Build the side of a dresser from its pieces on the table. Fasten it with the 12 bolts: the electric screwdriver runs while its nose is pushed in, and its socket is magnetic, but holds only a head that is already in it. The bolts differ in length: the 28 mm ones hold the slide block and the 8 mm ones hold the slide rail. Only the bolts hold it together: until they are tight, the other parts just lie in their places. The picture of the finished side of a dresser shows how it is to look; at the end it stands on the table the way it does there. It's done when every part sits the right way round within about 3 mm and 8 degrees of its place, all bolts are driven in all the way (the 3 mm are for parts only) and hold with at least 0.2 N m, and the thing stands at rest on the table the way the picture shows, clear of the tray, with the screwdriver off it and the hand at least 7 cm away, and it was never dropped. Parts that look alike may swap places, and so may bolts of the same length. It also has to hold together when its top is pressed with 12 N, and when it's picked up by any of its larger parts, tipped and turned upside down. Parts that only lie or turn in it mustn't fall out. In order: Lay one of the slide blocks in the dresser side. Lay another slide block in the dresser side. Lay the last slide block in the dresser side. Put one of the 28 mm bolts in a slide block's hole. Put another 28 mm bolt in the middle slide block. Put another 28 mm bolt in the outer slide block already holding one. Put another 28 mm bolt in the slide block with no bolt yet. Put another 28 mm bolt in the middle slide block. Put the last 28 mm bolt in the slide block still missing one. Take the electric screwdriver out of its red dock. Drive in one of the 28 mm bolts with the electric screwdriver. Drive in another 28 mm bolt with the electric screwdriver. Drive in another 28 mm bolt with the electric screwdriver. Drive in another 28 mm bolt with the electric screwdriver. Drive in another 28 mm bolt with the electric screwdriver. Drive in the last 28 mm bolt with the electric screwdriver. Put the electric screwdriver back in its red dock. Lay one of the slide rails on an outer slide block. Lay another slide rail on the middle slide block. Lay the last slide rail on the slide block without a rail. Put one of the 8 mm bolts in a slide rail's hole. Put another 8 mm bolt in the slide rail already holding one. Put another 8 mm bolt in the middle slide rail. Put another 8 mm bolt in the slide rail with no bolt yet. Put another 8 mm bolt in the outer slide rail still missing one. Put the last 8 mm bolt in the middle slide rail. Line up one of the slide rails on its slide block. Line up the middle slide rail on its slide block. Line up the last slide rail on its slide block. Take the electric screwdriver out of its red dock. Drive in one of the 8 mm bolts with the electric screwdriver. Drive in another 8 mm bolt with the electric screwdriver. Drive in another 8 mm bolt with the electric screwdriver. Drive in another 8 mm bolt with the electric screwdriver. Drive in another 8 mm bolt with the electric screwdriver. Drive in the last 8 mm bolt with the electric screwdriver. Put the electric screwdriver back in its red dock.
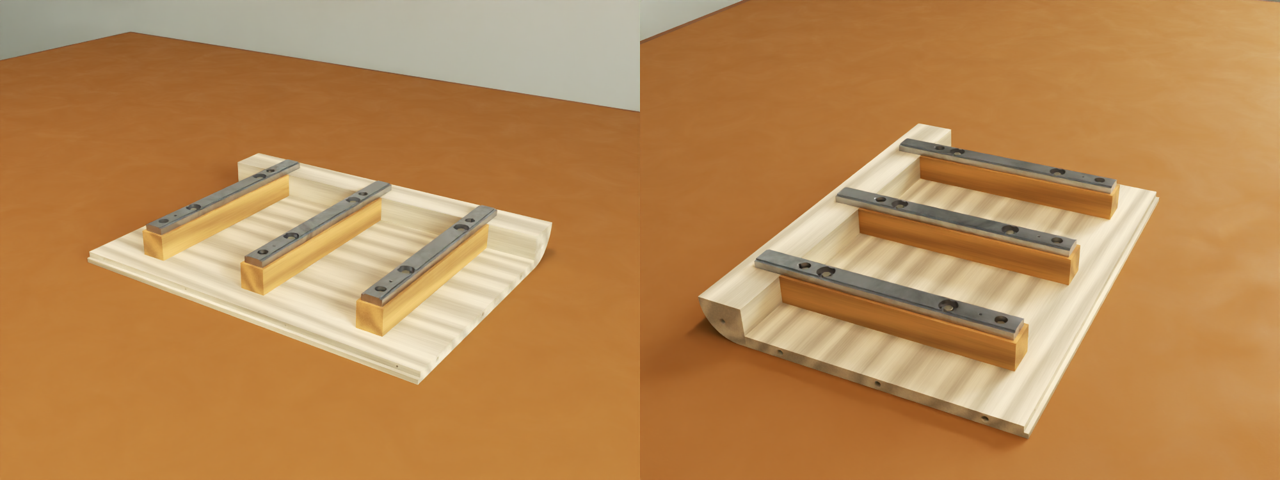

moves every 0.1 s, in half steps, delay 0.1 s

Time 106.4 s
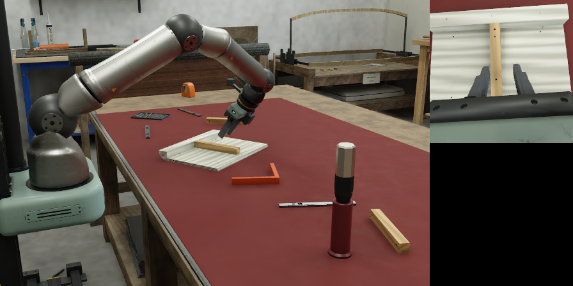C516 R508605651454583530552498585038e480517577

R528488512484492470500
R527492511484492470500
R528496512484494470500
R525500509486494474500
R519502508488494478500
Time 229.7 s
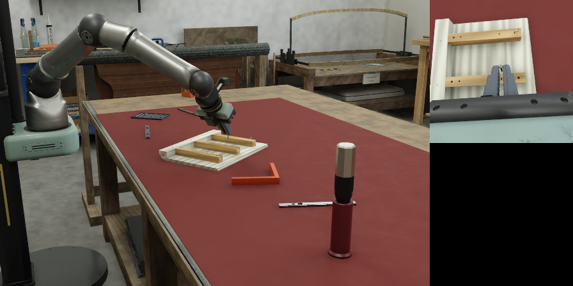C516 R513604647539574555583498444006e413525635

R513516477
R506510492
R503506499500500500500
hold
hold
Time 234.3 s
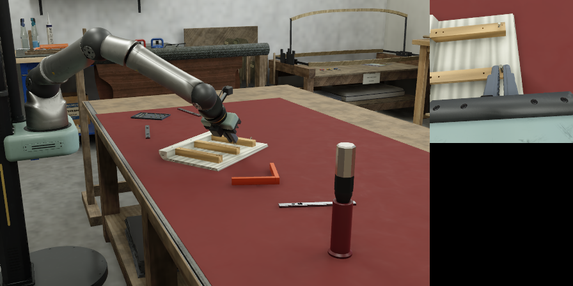C516 R516608643541571557582497443006e415530633

R500510500
R500510500
R500510500
R500510500
R500508500
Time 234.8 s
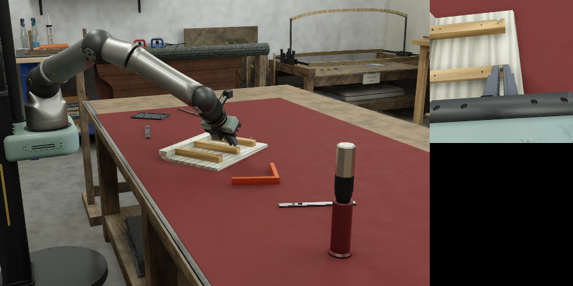C516 R516611643541571557582498443006e415532633

R500506500
hold
hold
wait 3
R500500500501500498515
R500500500501500498506
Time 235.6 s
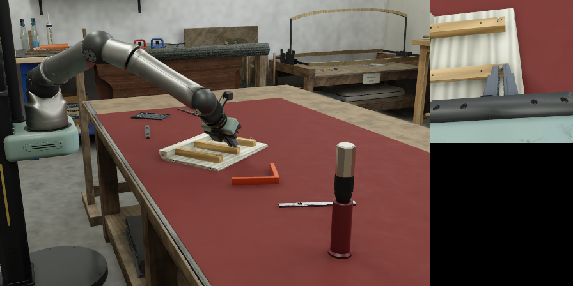C516 R516612643541571557582497443007e415532632

hold
hold
R500498500501500503506
R500494500
R500490500500500500500
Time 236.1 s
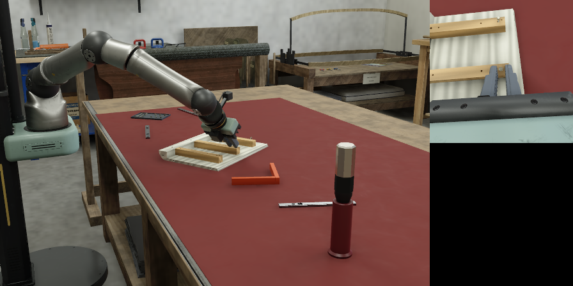C516 R516611643541571557582498443018e415532633

R498488499
R500492500
R500496500
hold
hold
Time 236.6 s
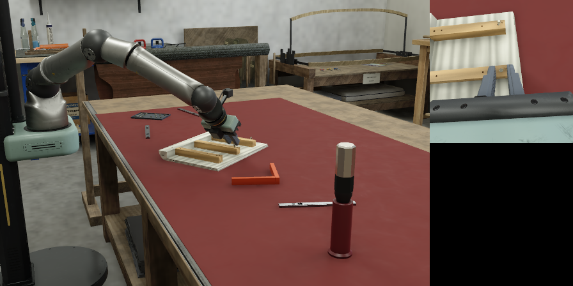C516 R515609643541571557582498443018e415531633

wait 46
R500498500
R499496502
R493490510497500501500
R487484523495500504500
R476476539491498506500
R463474555487498508494
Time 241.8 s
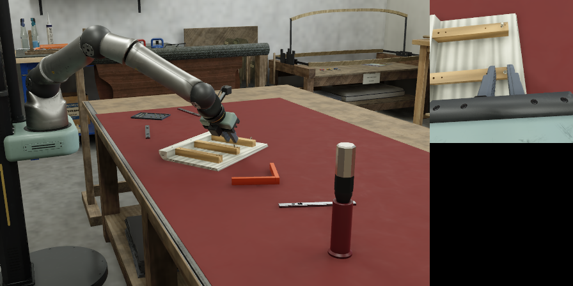C516 R513607646540573555582498443018e413524636

R455474568482498512500
R449480577481496514500
R447484583481496514500
R445488583478498514500
R446490584478498514500
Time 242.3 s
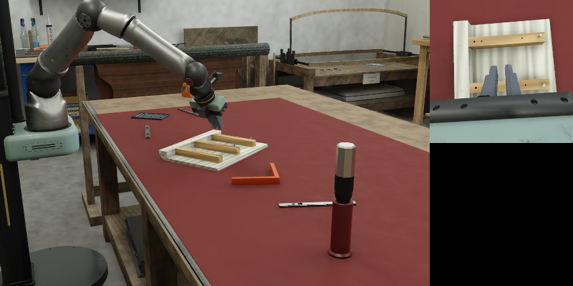C516 R500601666530585543584498446012e408503653

R445492583479496513500
R445494583479496513500
R446494584478496514500
R446496584478496514500
R445496583478498514500
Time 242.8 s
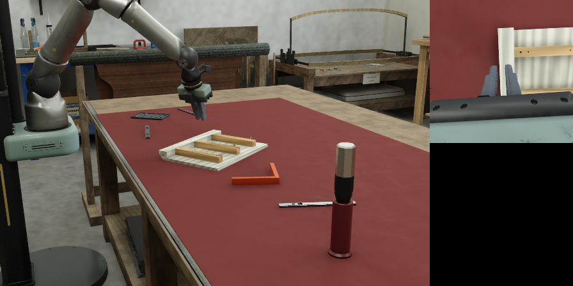C516 R486600690518595525586498449012e403490674

R445498583479498513500
R445500586479496513500
R445502583478496514500
R445502583478498514500
R445504583479498513500
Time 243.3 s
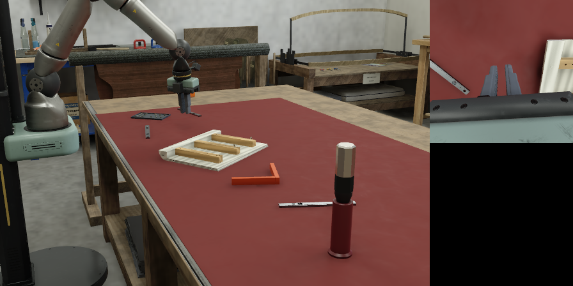C516 R470600713505600506587498451012e399486693

R445506583478496512500
R447506583478496512500
R447506583479498513500
R445508583479498513500
R445508583478496512500
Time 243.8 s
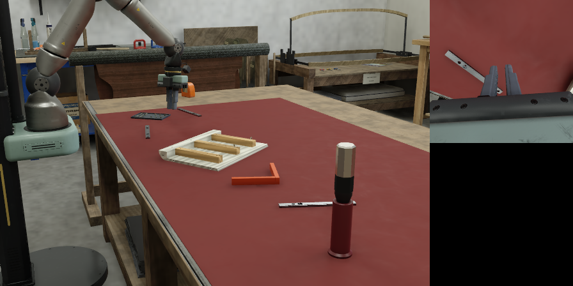C516 R455602735494599485589499454012e399488710

R447508583478496512500
R447510583479498513500
R446512582479498513500
R447514580479498510500
R447516580479496510500
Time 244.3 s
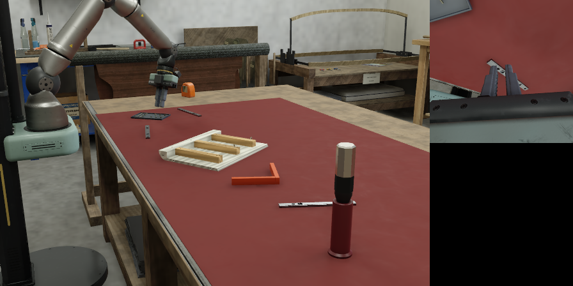C516 R440605758484592465590499456012e402496728

R446516582478496512500
R446518582479498510500
R447524580479498510500
R451530571482498509500
R458534563484498509500
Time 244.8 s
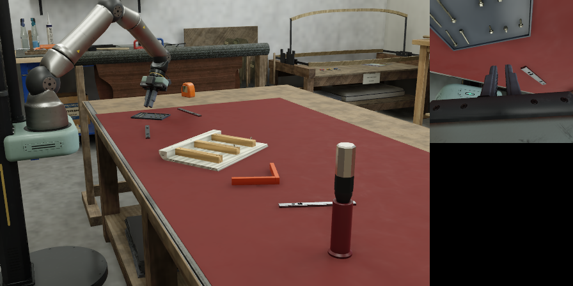C516 R426610780477581447591499459012e403512748

R468530548488498507500
R478528533492498504500
R489520517496500502500
R497510505
R500504500
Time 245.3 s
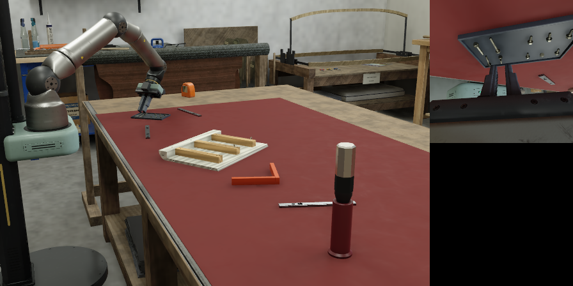C516 R419617790474575440592500460012e403522757

R500502500500500500500
hold
hold
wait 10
R500502500
R500504500
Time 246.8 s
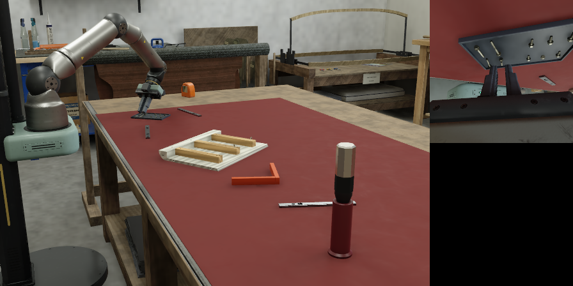C516 R419618790474575440592500460012e403522757

R502510501
R502514501
R502512501
R500508500
hold
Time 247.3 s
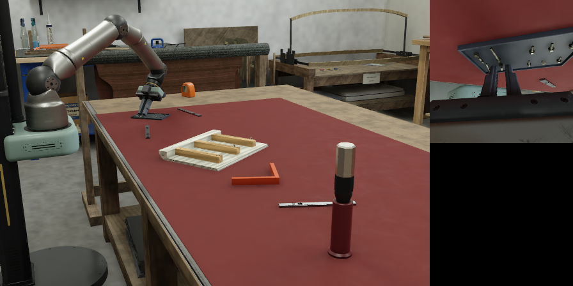C516 R419620790474575440592500460012e404524758

hold
R500500500500500500488
hold
hold
hold
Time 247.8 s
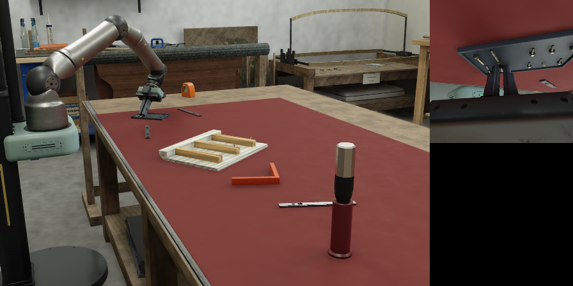C516 R419621790474575440592500460006e404524758

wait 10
R500498500
R501494498
R504486498501500498500
R508480491504500498500
R516474479507500497500
R527472463513500494500
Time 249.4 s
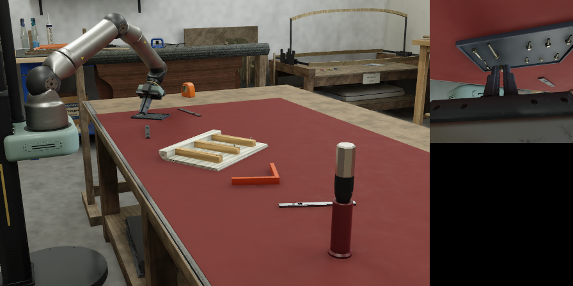C516 R421617788475577441592500460006e403519754

R540472447520498492500e507434435
R549474434524498489500
R556478427527498489500
R559480426528498487500
R560482424528498487500
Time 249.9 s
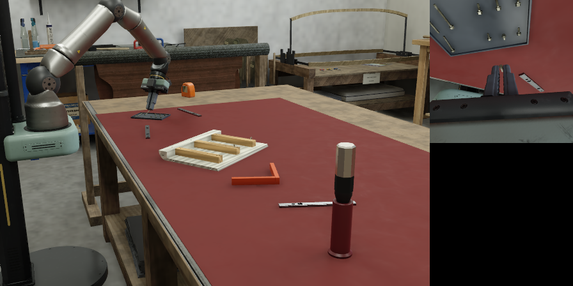C516 R433610772483589459592500462006e404501734

R559482422529498488500
R559484422529498488500
R558488423529498488500
R558490423530498487500
R559490422530498487500
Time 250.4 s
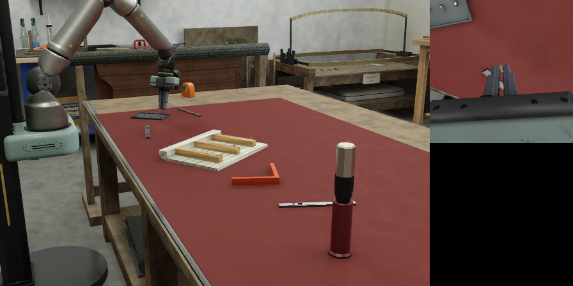C516 R449606751494599485593500463006e401489712

R561490423528498487500
R560492424528498487500
R559492422529498488500
R560492420531500489500
R562496421531500489500
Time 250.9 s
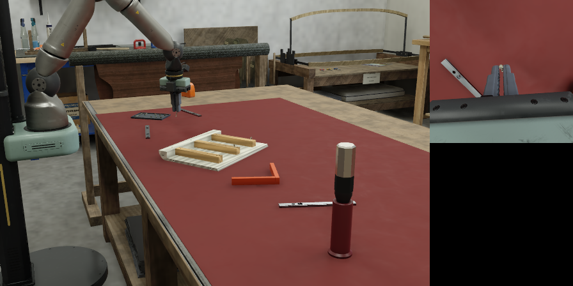C516 R466603729506599513593499464006e401487691

R559498422529498488500
R559498422529498488500
R559496422529498488500
R561498423529498488500
R561502423531498489500
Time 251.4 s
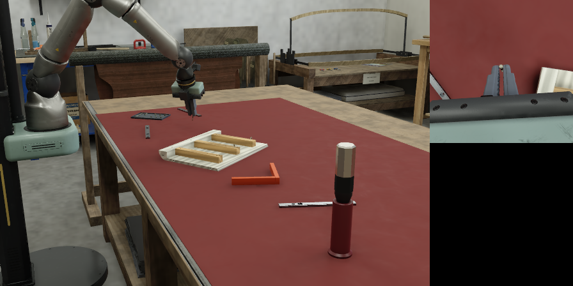C516 R482602708516590540594499465006e406495665

R561506423531498489500
R557510425529498488500
R549516434526500491500
R540520447522500493500
R528518466513500494500
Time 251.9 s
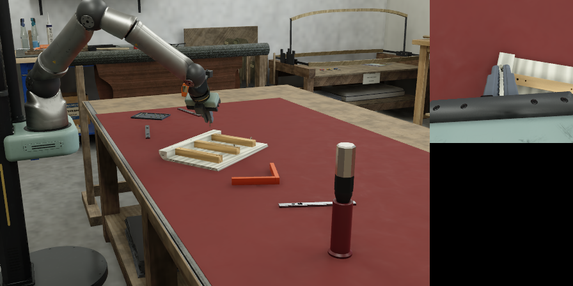C516 R497604687523575562594499466006e411513642

R516516479508500496500
R507512493
R504508498
hold
hold
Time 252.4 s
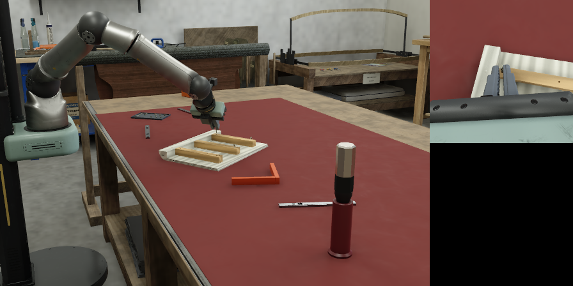C516 R501607684525571566594498467006e412518639

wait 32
R498502499
R498506499
R500508500
R500508500
R500508500
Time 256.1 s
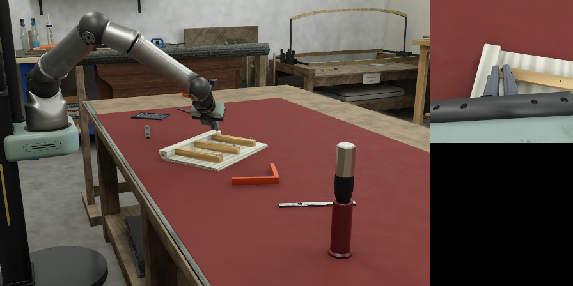C516 R500608684525571566594498467006e412519639

R500510500
R502512501
R500510500
R500508500
R500506500
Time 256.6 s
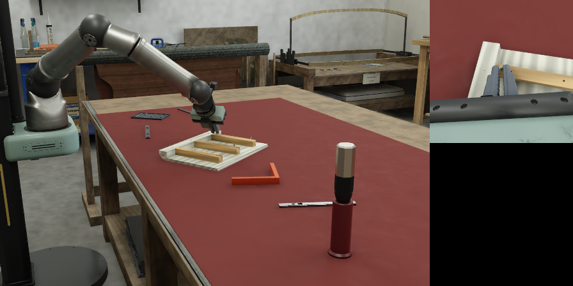C516 R500611684525571566594498467006e413520638

hold
hold
hold
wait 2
R500500500500500500514
R500500500500500500506
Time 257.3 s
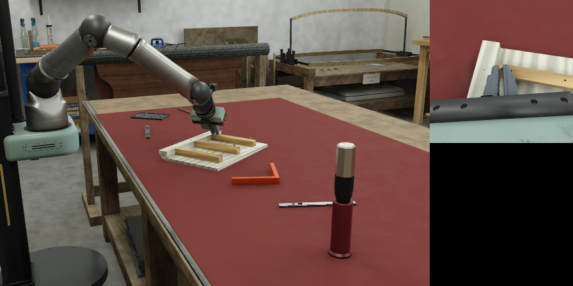C516 R500612684525571566594498467020e413521638

hold
hold
R500498500500500500506
R500494500
R500492500
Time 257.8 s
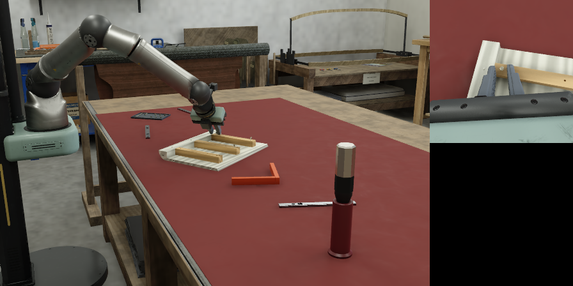C516 R500611684525571566594498467018e413520638

R500490500
R500490500
hold
hold
hold
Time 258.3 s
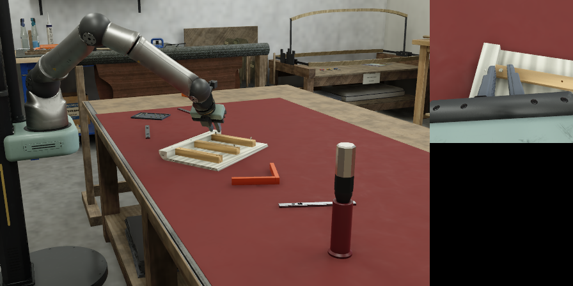C516 R500609684525571566594498467018e412519638

hold
hold
hold
hold
hold
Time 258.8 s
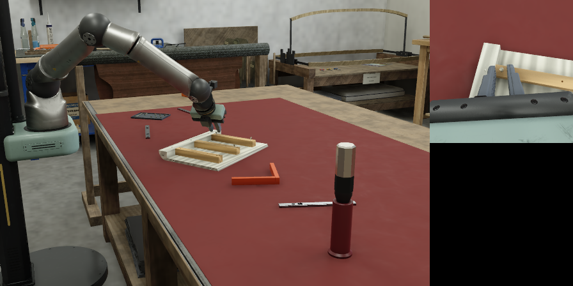C516 R500609684525571566594498467018e412519638

hold
hold
hold
hold
hold
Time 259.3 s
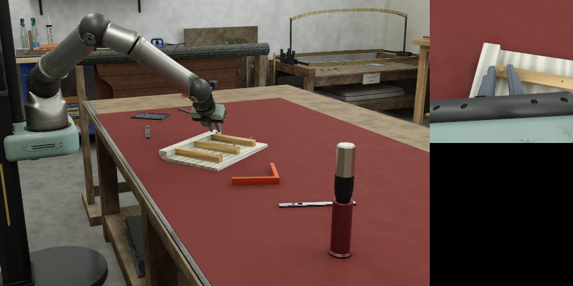C516 R500609684525571566594498467018e412519638

hold
hold
hold
hold
hold
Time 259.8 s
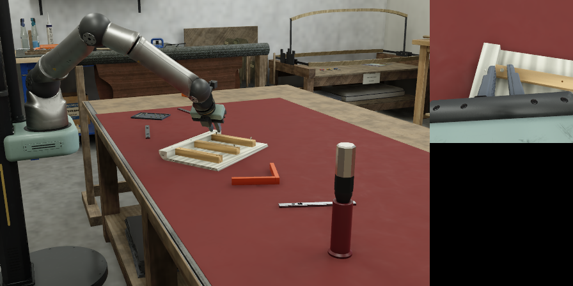C516 R500609684525571566594498467018e412519638

hold
hold
hold
hold
hold
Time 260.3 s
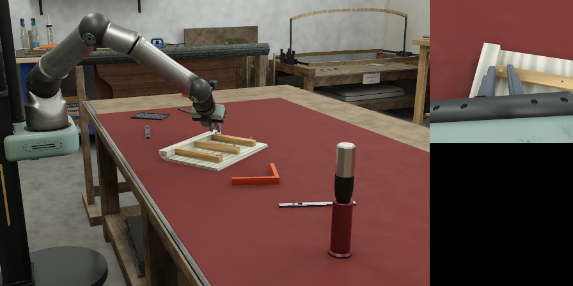C516 R500609684525571566594498467018e412519638

hold
hold
hold
hold
hold
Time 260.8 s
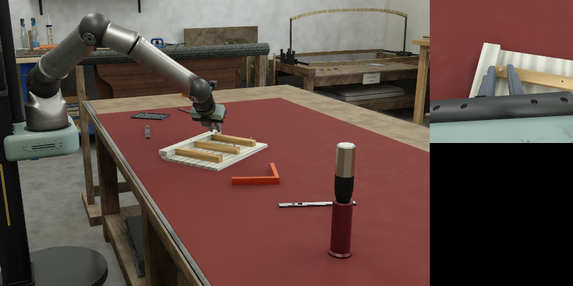C516 R500609684525571566594498467018e412519638

hold
hold
hold
hold
hold
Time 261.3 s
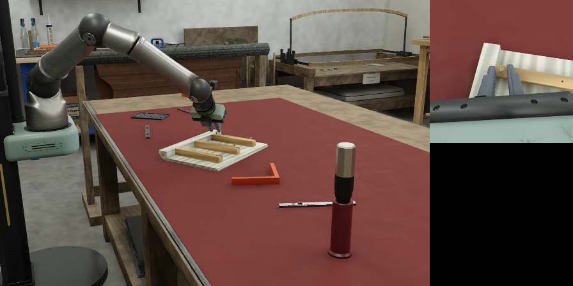C516 R500609684525571566594498467018e412519638

hold
hold
hold
hold
hold
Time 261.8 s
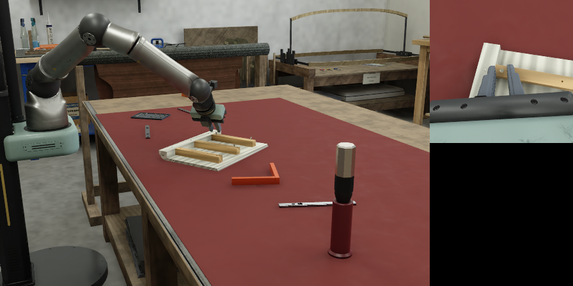C516 R500609684525571566594498467018e412519638

hold
hold
hold
hold
hold
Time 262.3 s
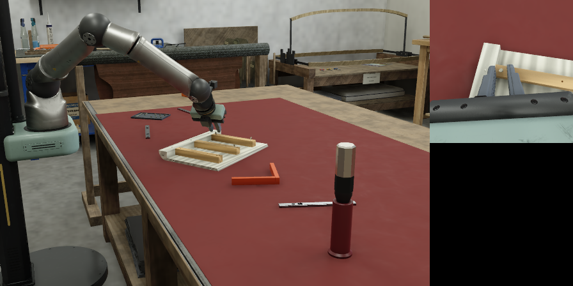C516 R500609684525571566594498467018e412519638

hold
hold
hold
hold
hold
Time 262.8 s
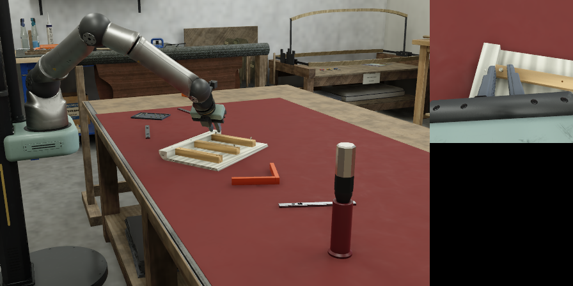C516 R500609684525571566594498467018e412519638

hold
hold
hold
hold
hold
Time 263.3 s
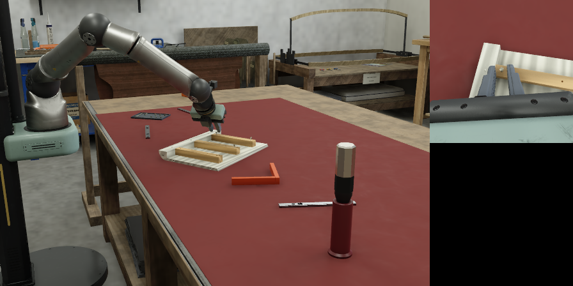C516 R500609684525571566594498467018e412519638

hold
hold
hold
hold
hold
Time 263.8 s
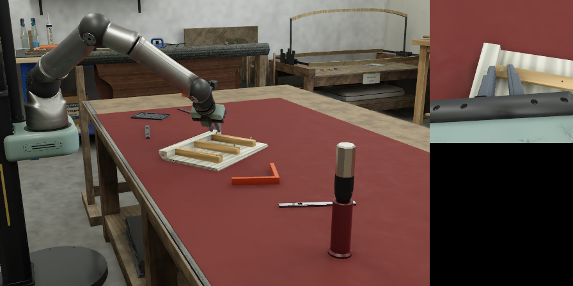C516 R500609684525571566594498467018e412519638

hold
hold
hold
hold
R499496502
